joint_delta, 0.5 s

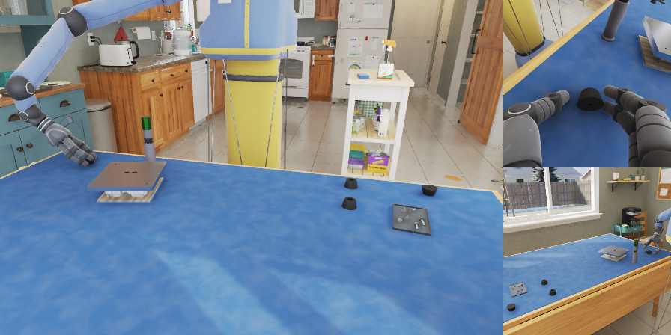R joints 62 55 -94 64 -66 43 68, 678 -467 27, -20 70 -69, 90 40 15, 58, tips 0 -43 176, 15 38 178, -15 38 178. Torso joints 858. Base. Camera 1788 511 522, -89 -24 -38, -26 96 0

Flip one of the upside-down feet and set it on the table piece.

R509553534680538224662504t500497501i500500500m500500500 B500500500
